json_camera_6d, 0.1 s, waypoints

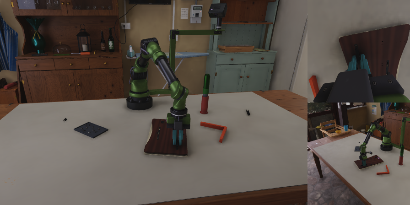R 102 167 893, 0 93 36, -99 -4 11, 14. Camera 507, 0 -93 -36
{"arm": {"position": [0.102, 0.167, 0.893], "rotation": [-0.112, 0.354, -0.929, -0.994, -0.037, 0.105], "gripper": 0.014}}

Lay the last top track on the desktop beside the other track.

{"arm": {"position": [0.102, 0.163, 0.891], "rotation": [-0.119, 0.356, -0.927, -0.993, -0.040, 0.112], "gripper": 0.014}}
